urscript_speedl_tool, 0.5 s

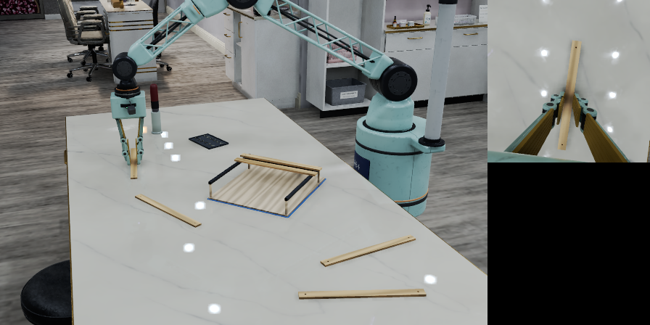R -415 762 1939, 0 100 0, -98 0 -18, 21. Base. Camera 786, 0 38 93, 100 1 0

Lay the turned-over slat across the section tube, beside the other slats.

speedl(in_tool([0.038, -0.056, -0.075, 0.01, 0.00, -0.13]), a=5)
rq_move(241)
set_base([0.000, 0.000, 0.000])
